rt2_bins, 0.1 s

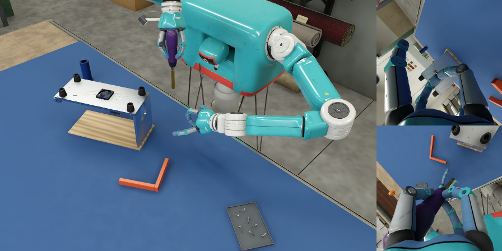R 420 94 356, 30 32 -90, -95 5 -30, 24, tips 0 -21 121, 17 0 118, 0 16 119, -21 0 120. L 394 140 108, 6 -90 -43, -20 41 -89, 0, tips 0 5 111, 76 0 122, 0 -5 111, -75 0 122. Base. Camera 1054 800 910, -53 -53 -66, -71 70 1

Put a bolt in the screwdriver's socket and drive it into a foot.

0 128 133 128 128 128 130 236 128 128 128 128 128 128 128 128 128 128 128 128 130 131 130 117 151 137 255 128 128 128 128 128 128 128 128 128 128 128 128 128 128 128
